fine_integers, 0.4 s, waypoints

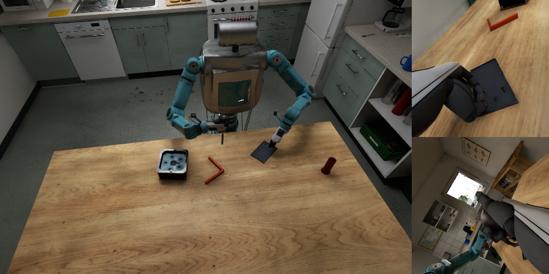R 449 -88 1094, -63 73 28, 74 67 -9, 0, tips 67 95 79, 21 31 70, 5 32 60. L 445 176 795, -17 -11 -98, -79 60 7, 0, tips 18 -41 106, 19 -53 108, 7 -45 63. Base. Camera 1314 -293 1902, -66 6 -75, 12 99 -3
44890,-8840,109367,-6048,-11666,-6537,0,6693,9517,7857,2106,3069,6959,473,3164,6016,44506,17650,79494,13136,-26305,376,0,1757,-4114,10586,1928,-5325,10762,658,-4473,6321,0,0,0

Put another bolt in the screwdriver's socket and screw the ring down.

44853,-8828,109406,-6065,-11707,-6532,0,6376,9588,7951,2167,3220,6443,563,3469,5728,44468,17564,79691,13122,-26305,367,0,1981,-5688,9546,2226,-3833,9724,660,-4475,6312,1,1,0
